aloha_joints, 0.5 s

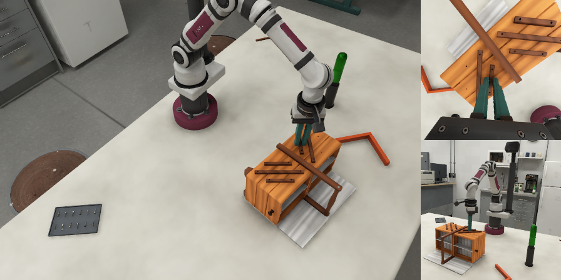R joints 1 31 91 -19 68 -147, 433 -8 165, 0 -1 -100, -79 -61 1, 9. Camera 645 -603 921, -44 45 -78, 77 64 -6
[0.017, 0.543, 1.589, -0.331, 1.190, -2.565, 0.11]

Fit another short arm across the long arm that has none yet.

[0.016, 0.543, 1.591, -0.331, 1.188, -2.563, 0.30]
